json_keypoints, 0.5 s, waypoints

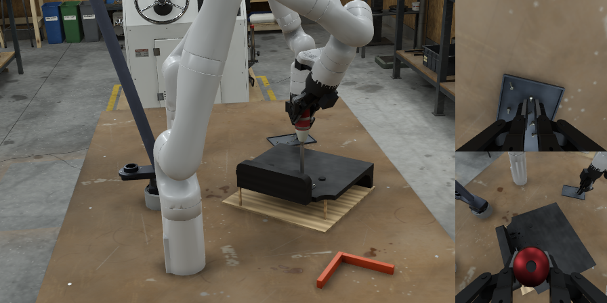R 380 -105 279, -27 50 -82, 88 47 -1, 37. L 465 404 28, 0 0 -100, 44 -90 0, 10. Camera 100 -1606 814, 5 92 -38, 100 -7 -4
{"right": {"points": [412.5, -165.3, 376.8, 354.4, -118.4, 278.6, 404.8, -91.4, 278.4]}, "left": {"points": [464.8, 403.4, 148.2, 471.2, 390.2, 28.1, 458.0, 417.2, 28.2]}}

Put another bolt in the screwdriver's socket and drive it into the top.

{"right": {"points": [413.4, -164.8, 378.2, 359.5, -115.4, 280.2, 401.3, -93.0, 279.9]}, "left": {"points": [465.0, 403.4, 146.2, 469.2, 394.3, 26.2, 460.0, 413.2, 26.2]}}
